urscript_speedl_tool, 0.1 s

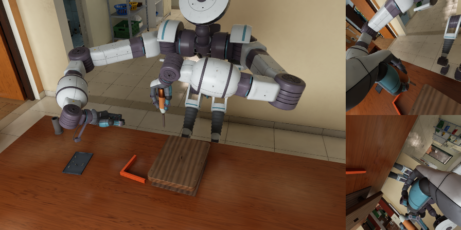R -239 768 1074, 98 19 -1, -6 36 93, 0, tips 25 52 133, 27 67 135, 9 55 83. L -58 677 1081, 4 100 -5, 63 -6 -77, 24, tips 22 -34 153, 33 -80 154, 9 -78 154. Base. Camera 971, -1 56 83, 100 2 0

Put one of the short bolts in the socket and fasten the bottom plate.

speedl(in_tool([0.130, 0.026, -0.134, -0.24, 0.40, -1.36]), a=5) # right
rq_move(255) # right
set_thumb([0.000, 0.000, 0.000]) # right
set_index([0.000, 0.000, 0.000]) # right
set_middle([0.000, 0.000, 0.000]) # right
speedl(in_tool([0.039, 0.037, 0.127, 0.00, 0.00, 0.00]), a=5) # left
rq_move(234) # left
set_thumb([0.000, 0.000, 0.000]) # left
set_index([0.000, 0.000, 0.000]) # left
set_middle([0.000, 0.000, 0.000]) # left
set_base([0.000, 0.000, 0.00])
